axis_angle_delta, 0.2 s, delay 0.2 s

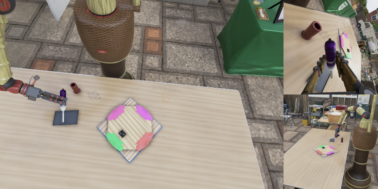R 519 -205 99, 1 83 -56, 38 51 77, 34. Base. Camera 858 240 959, -45 4 -89, -7 99 8

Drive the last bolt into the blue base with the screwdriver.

position: 4.3 8.1 3.8; rotation: 0.17 0.90 -0.40 13.8; gripper: 2.0
base: 0.0 0.0 0.0
